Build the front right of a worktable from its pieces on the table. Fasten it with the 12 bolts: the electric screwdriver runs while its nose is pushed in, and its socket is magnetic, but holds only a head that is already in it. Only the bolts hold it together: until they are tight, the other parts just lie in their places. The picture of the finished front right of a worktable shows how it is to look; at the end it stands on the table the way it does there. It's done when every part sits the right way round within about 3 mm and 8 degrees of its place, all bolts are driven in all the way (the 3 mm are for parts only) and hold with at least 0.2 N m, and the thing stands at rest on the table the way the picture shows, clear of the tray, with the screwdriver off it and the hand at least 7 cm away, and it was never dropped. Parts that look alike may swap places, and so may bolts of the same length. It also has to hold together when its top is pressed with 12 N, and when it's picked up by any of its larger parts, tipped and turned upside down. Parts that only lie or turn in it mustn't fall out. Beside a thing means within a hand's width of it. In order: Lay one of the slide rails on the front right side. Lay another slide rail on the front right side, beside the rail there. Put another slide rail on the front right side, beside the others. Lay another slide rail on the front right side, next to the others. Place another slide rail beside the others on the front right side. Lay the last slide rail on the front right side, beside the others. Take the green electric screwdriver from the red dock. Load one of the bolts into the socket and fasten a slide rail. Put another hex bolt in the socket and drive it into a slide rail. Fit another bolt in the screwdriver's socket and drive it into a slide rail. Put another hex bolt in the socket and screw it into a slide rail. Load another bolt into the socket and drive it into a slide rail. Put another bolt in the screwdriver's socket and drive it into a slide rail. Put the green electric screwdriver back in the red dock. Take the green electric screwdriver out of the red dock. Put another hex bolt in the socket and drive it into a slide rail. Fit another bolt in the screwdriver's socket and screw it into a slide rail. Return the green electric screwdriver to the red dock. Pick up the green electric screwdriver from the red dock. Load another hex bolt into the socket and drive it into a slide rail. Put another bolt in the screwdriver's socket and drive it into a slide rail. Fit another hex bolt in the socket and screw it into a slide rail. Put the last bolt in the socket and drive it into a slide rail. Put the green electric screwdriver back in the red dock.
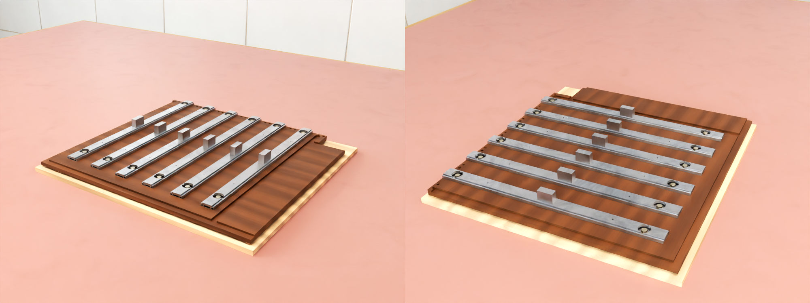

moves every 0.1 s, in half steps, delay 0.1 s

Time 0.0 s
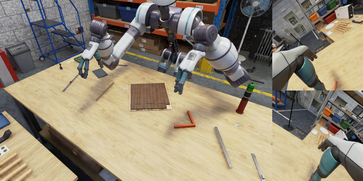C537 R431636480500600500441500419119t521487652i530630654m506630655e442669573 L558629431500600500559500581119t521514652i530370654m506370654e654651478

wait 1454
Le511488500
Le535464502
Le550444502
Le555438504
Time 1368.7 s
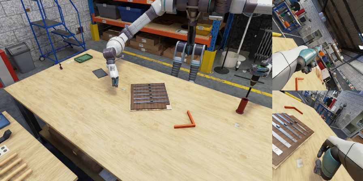C537 R456697527500600500514499401000t524543633i527574635m509554593e473645662 L653630467401492514513501599000t584383598i531449592m507455583e770572555

L496550499
L498552500
L498554502
L500554502
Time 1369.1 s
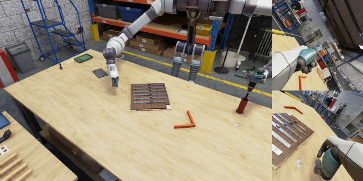C537 R456697527500600500515500401000t524543633i527574635m509554593e473645662 L653641467401492514514501599000t584383598i531449592m507455583e766574548

L500544500
L500532500
L500514500
hold
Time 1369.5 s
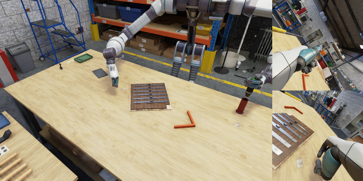C537 R456698527500600500515500401000t524543633i527574635m509554593e473645662 L653650466401492514514501599000t584383598i531449592m507455583e763577542

hold
hold
L500500500
hold
L500502500
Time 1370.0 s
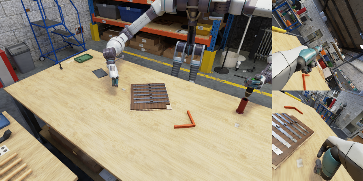C537 R456697527500600499515499401000t524543633i527574635m509554593e473645662 L653650467401492514514501599000t584383598i531449592m507455583e762577541

L498508500
L498512500
L500512500
L502510500
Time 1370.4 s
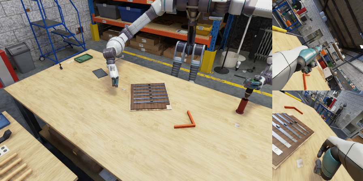C537 R456698527500600500514499401000t524543633i527574635m509554593e473645662 L653651467401492514514501599000t584383598i531449592m507455583e762578540

L502510500
L500510500
L498512502
L498512500
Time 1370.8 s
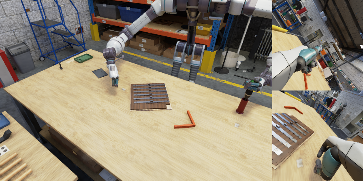C537 R456697527500600500515499401000t524543633i527574635m509554593e473645662 L653654466401492514514501599000t584383598i531449592m507455583e761578538

L500512500
L502510500
L502510500
L500510500
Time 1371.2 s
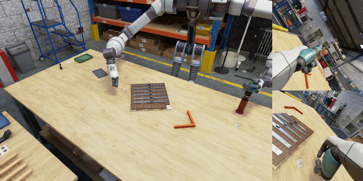C537 R456698527500600500515499401000t524543633i527574635m509554593e473645662 L653657467401492514514501599000t584383598i531449592m507455583e759580537

L498510502
L500498500
L502494500
hold
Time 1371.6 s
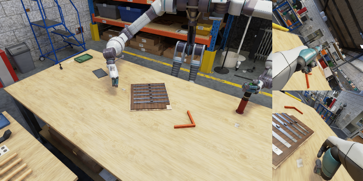C537 R456698527500600500514500401000t524543633i527574635m509554593e473645662 L653658467401492514514501599000t584383598i531449592m507455583e759580536

hold
hold
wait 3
L500500502500500500500i500499499m500497498
Li500489514m500489522
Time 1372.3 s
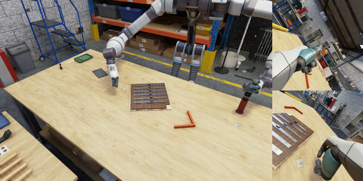C537 R456698527500600500515499401000t524543633i527574635m509554593e473645662 L653658467401492514514501599000t584383598i531449592m507455583e759580536

Li501467533m500462547
Li501459533m500449548
Lm500451530
Li501483507m500473509
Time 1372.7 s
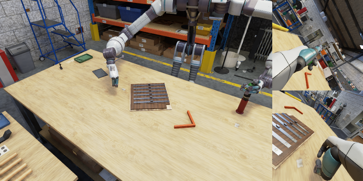C537 R456697527500600499515499401000t524543633i527574635m509554593e473645662 L653658467401492514514501599000t583382598i532422623m507425627e759580536

Li501489502m500487502
hold
hold
hold
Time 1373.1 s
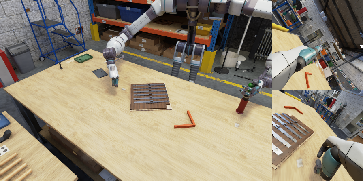C537 R456698527500600499515499401000t524543633i527574635m509554593e473645662 L653658467401492514514501599000t583382598i533401630m507395637e759580536

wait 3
L505502503
L508502507500500498500
L510504506499500496500
L507502505
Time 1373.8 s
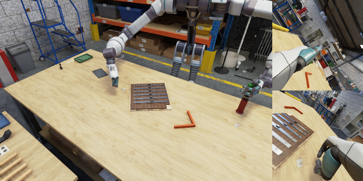C537 R456698527500600500515499401000t524543633i527574635m509554593e473645662 L654658467401493514514501599000t583382598i533399630m507395637e759580537

L507502505502500498500
L508502507501500496500
L508504507
L508504507499500496500
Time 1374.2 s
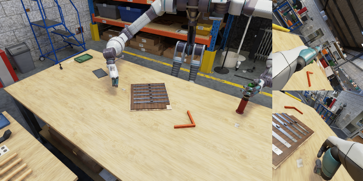C537 R456698527500600499515499401000t524543633i527574635m509554593e473645662 L655659469401495514514500599000t583382598i533399630m507395637e761579538

L507504505
L507502505500500498500
L506504507500500498500
L506504507499500496500
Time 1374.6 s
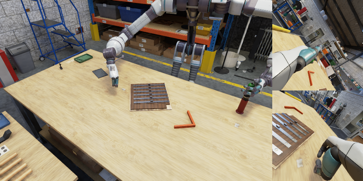C537 R456697527500600499515499401000t524543633i527574635m509554593e473645662 L657660470401497514514500599000t583382598i533399630m507395637e761578540

L508502507
hold
L502500502
hold
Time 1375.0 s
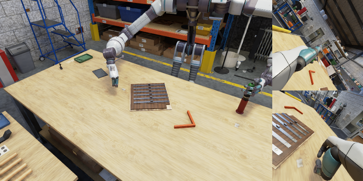C537 R456697527500600499515499401000t524543633i527574635m509554593e473645662 L658660471401499513513500599000t583382598i533399630m507395637e762578541

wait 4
L500502500
L500504500
L500506500
L500506500
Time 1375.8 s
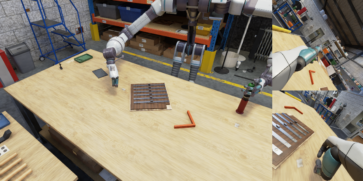C537 R456697527500600499515499401000t524543633i527574635m509554593e473645662 L658661471401499514514500599000t583382598i533399630m507395637e762578541

L500508498
L500508498
L500506500
hold
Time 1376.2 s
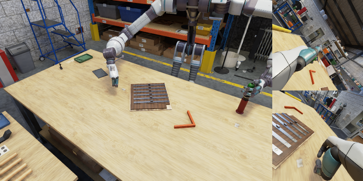C537 R456697527500600499515499401000t524543633i527574635m509554593e473645662 L658662471401499514514501599000t583382598i533399630m507395637e761579540

L500502500
hold
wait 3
L498498500
L496496499501500504500
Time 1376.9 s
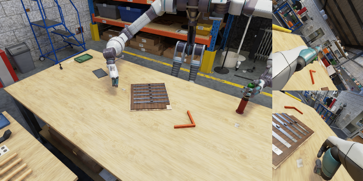C537 R456697527500600499515499401000t524543633i527574635m509554593e473645662 L658663471401499514514500599000t583382598i533399630m507395637e761579539

L495496497501500506500
L495496495501500506500
L493496497501500506500
L494496499501500506500
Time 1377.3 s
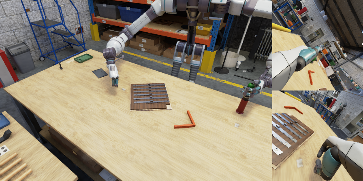C537 R456698527500600500515499401000t524543633i527574635m509554593e473645662 L657662470401495514514500599000t583382598i533399630m507395637e760579538

L494496499501500506500
L495494495502500508500
L493494495502500508500
L493494495499500506500
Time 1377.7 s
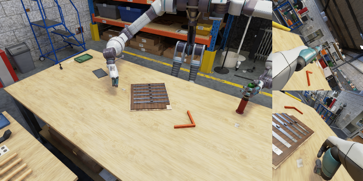C537 R456697527500600499515499401000t524543633i527574635m509554593e473645662 L656660470401490513514500599000t583382598i533399630m507395637e759580537

L495496497499500504500
hold
hold
Li500501500m500502500
Li499513494m500514494
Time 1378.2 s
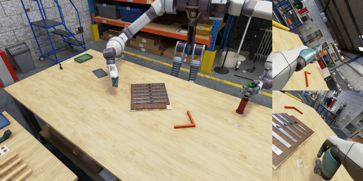C537 R456697527500600499515499401000t524543633i527574635m509554593e473645662 L655660469402488514514500599000t583382598i533399630m507395637e758581535

Li499516492m500518491
Li499515491m500517490
Li500513489m500515488
Li500511489m500513488
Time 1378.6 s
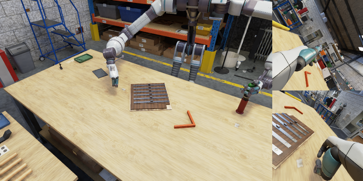C537 R456697527500600499515499401000t524543633i527574635m509554593e473645662 L655660469402488513514500599000t583382598i532416620m507414627e758581535

Li500510488m500511487
Li500508488m500509486
Li500500501m500508486
Lm500509486
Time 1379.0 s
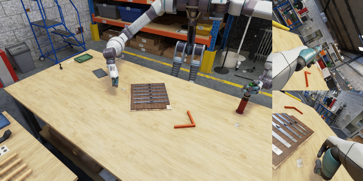C537 R456697527500600499515499401000t524543633i527574635m509554593e473645662 L655660469402488514514500599000t583382598i532429606m507428609e758581535

Lm500509485
Li500501499m500500499
Lm500500499
Lm500500499
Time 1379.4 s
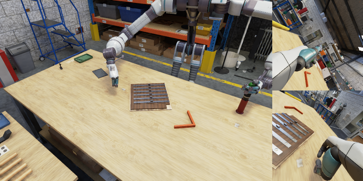C537 R456698527500600499514499401000t524543633i527574635m509554593e473645662 L655660469402488514514501599000t584383598i532427610m507435600e758581535

Li500502497m500501498
Li500502497m500501498
Li500502497m500501498
Li500502497m500501497
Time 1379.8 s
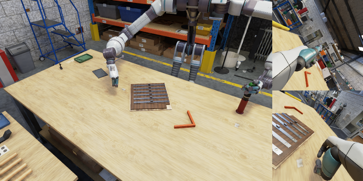C537 R456698527500600499515499401000t524543633i527574635m509554593e473645662 L655660469402488514514501599000t584383598i532429607m507435600e758581535

hold
Li500502498m500501497
Li500502498
Li500501498
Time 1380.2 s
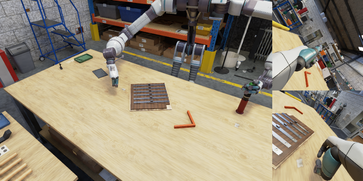C537 R456698527500600499515499401000t524543633i527574635m509554593e473645662 L655660469402488514514501599000t584383598i533431604m507436600e758581535

Li500501498m500501497
Li500501498
Li500501498
Li500501498m500501497
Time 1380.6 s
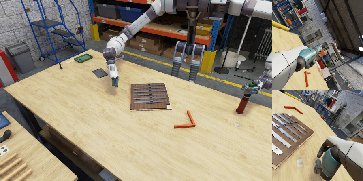C537 R456698527500600499515499401000t524543633i527574635m509554593e473645662 L655660469402488514514501599000t584383598i532432603m507437599e758581535

hold
Li500501498
hold
Li500501498m500501497
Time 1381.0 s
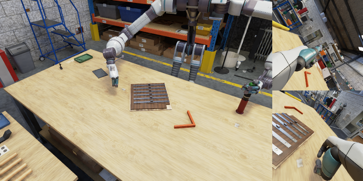C537 R456698527500600499515499401000t524543633i527574635m509554593e473645662 L655660469402488514514501599000t584383598i532432603m507437599e758581535

hold
L502498500
L502486500i500501498
L500472500
L502456500i500501498m500501497
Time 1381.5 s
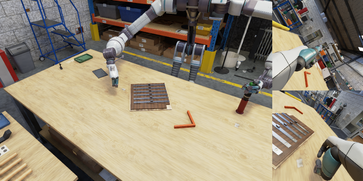C537 R456698527500600500515500401000t524543633i527574635m509554593e473645662 L655658469402487513513500599000t584383598i532433602m507438598e759581536

L502446502
L505438503
L502436502i500501498m500501497
L500436502
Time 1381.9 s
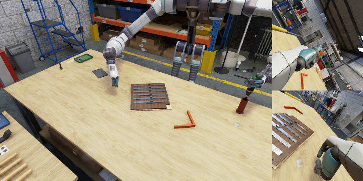C537 R456697527500600499515499401000t524543633i527574635m509554593e473645662 L656646469402487513514500599000t584383598i532434602m507438598e763576543

L498438500
L500438500i500501497m500501497
L498440500e519488541
L498450500
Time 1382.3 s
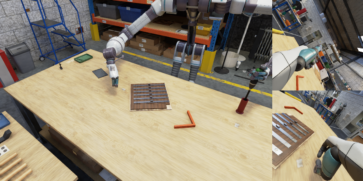C537 R456697527500600499515499401000t524543633i527574635m509554593e473645662 L656633469402487513514500599000t584383598i532435601m507439597e768572551

L500462500i500501497m500501497
L500476498
hold
L500500500i500501497m500501497
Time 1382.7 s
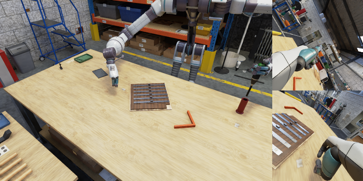C537 R456697527500600499515499401000t524543633i527574635m509554593e472645662 L655627469402487514514500599000t584383598i532435601m507440597e770570556

hold
hold
Li500501497m500501497
hold
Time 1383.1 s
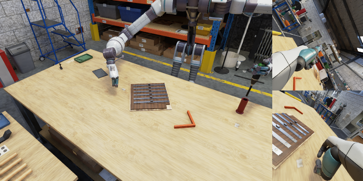C537 R456697527500600499515499401000t524543633i527574635m509554593e472645662 L656627469402487514514500599000t584383598i532436601m507440597e770570556

hold
Li500501497m500500496
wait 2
Li500501497m500501497
hold
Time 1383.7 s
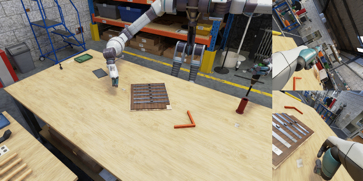C537 R456697527500600499515499401000t524543633i527574635m509554593e472645662 L656627469402487514514500599000t584383598i532437600m507441596e770570556

hold
Li500501497m500500496
hold
hold
Li500501497m500500496
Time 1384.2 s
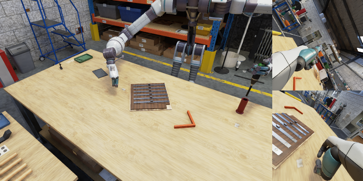C537 R456697527500600499515499401000t524543633i527574635m509554593e472645662 L656627469402487514514500599000t584383598i532437600m507442596e770570556

hold
hold
Lm500500496
hold
hold
Li500501497
hold
hold
Lm500500496
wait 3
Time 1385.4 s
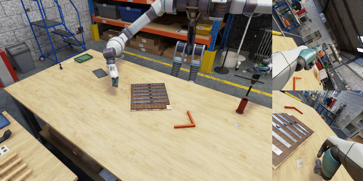C537 R456697527500600500515499401000t524543633i527574635m509554593e472645662 L656627469402487514514500599000t584383598i532438600m507442595e770570556

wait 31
L498498498499500496500
L495496495501500494500
L492494492503500493500
L490494492503500493500
L493496495503500493500
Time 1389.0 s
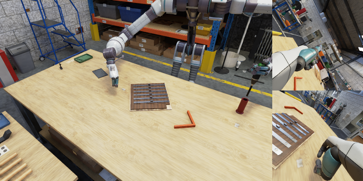C537 R456697527500600499515499401000t524543633i527574635m509554593e472645662 L655626468401489514514499599000t584383598i532438600m507442595e770570556

L496498499
hold
hold
L500498500
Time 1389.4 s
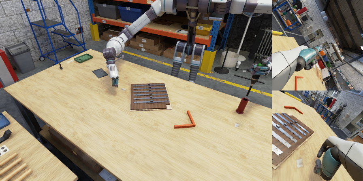C537 R456697527500600500515499401000t524543633i527574635m509554593e472645662 L654626467401491513514497599000t584383598i532438600m507442595e770570556

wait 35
L500508500
L500520500
L498534500
L498546500
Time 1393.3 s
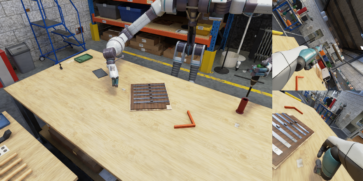C537 R456697527500600500515499401000t524543633i527574635m509554593e472645662 L654629468401491513514497599000t584383598i532438600m507442595e770570555

L500552500
L500554498
L502554498
L500556502
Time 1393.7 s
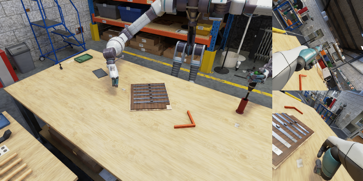C537 R456697527500600500515500401000t524543633i527574635m509554593e472645662 L654640467401491513514497599000t584383598i532438600m507442595e767573549

L500548502
L498538502
L497524503m500500496
hold
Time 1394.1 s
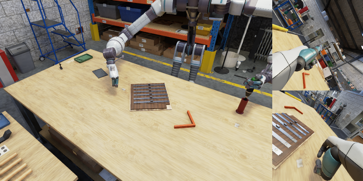C537 R456697527500600500515500401000t524543633i527574635m509554593e472645662 L654650467401491513514497599000t584383598i532438600m507442595e763577543

hold
hold
hold
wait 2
L500504500
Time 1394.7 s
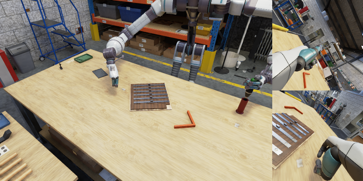C537 R456698527500600500515499401000t524543633i527574635m509554593e472645662 L653651467401491513514497599000t584383598i532438600m507443595e763577542

L500510500
L500512500
L500510500
L498508502
